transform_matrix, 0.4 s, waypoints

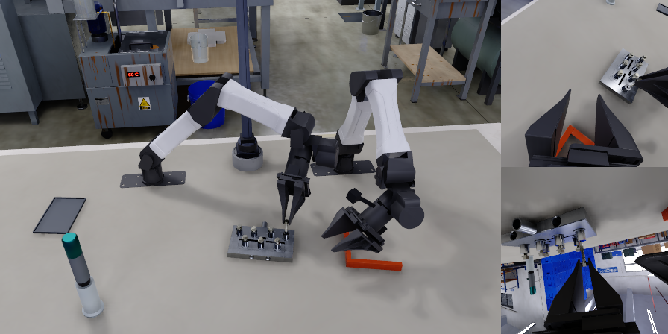R 367 73 75, 79 -33 -51, 38 92 -1, 14. L 467 160 91, 21 -74 -64, -96 -27 -1, 45. Camera 1211 -80 847, -81 6 -58, 8 100 -1
right matrix: -0.475 0.383 0.792 0.367 0.189 0.924 -0.333 0.073 -0.859 -0.009 -0.512 0.075; gripper: 0.014
left matrix: 0.163 -0.964 0.211 0.467 -0.620 -0.266 -0.738 0.160 0.767 -0.010 -0.641 0.091; gripper: 0.045

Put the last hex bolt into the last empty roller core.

right matrix: -0.473 0.383 0.793 0.368 0.194 0.924 -0.330 0.074 -0.859 -0.002 -0.511 0.073; gripper: 0.010
left matrix: 0.163 -0.964 0.211 0.467 -0.621 -0.266 -0.738 0.160 0.767 -0.011 -0.642 0.090
